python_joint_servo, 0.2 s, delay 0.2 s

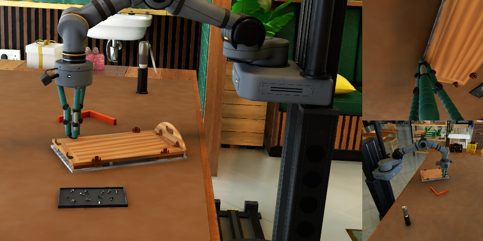R joints -53 35 61 61 -19 68 92, 615 273 39, 0 0 -100, -100 5 0, 12. Torso joints 704. Base. Camera 328 1785 528, -1 -96 -28, -100 -1 6
arm.servo_j([-0.929, 0.617, 1.066, 1.067, -0.327, 1.184, 1.614])
arm.gripper.move(0.012)
torso.move(0.704)
base.move(0.000, 0.000, 0.000)

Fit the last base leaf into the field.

arm.servo_j([-0.930, 0.618, 1.058, 1.071, -0.327, 1.189, 1.611])
arm.gripper.move(0.013)
